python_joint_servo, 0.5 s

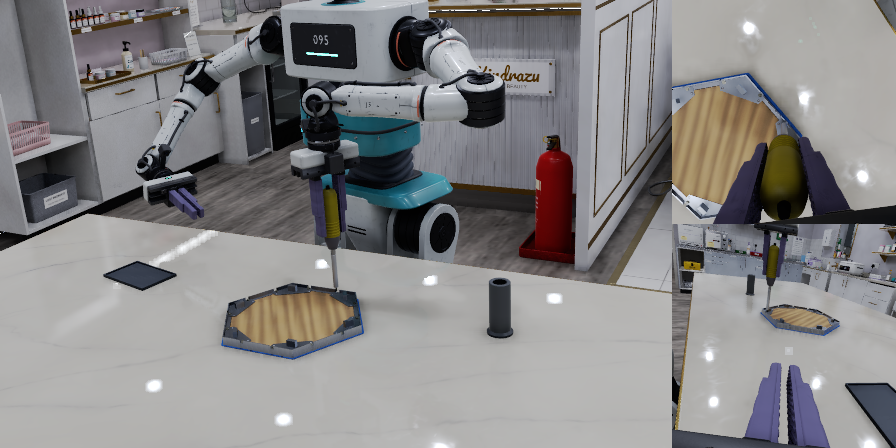R joints 19 70 -61 80 -13 66 -130, 361 -260 91, 17 96 -23, 98 -17 0, 8. L joints 70 56 -77 121 78 -93 139, 379 225 155, 0 0 -100, -97 25 0, 34. Torso joints 404. Base. Camera 1464 1359 721, -66 -68 -34, -70 71 -7
right.servo_j([0.323, 1.222, -1.060, 1.396, -0.229, 1.156, -2.277])
right.gripper.move(0.008)
left.servo_j([1.214, 0.970, -1.346, 2.115, 1.365, -1.615, 2.433])
left.gripper.move(0.034)
torso.move(0.404)
base.move(0.000, 0.000, 0.000)

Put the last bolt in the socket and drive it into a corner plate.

right.gripper.move(0.009)
left.servo_j([1.205, 0.968, -1.350, 2.111, 1.355, -1.607, 2.431])
left.gripper.move(0.024)
